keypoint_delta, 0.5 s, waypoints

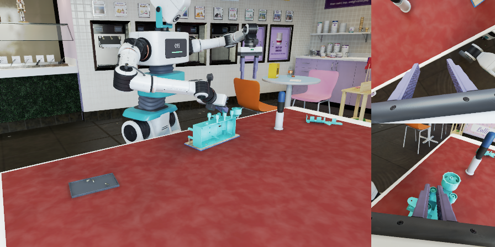R 182 321 1257, 47 51 73, 84 0 -54, 16. L 359 202 1545, 0 100 0, -97 0 -25, 66. Base. Camera 462, 0 30 95, 100 1 0

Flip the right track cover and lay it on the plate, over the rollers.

R502499500487502508512502492 L500499500500500498500501499 B500500500
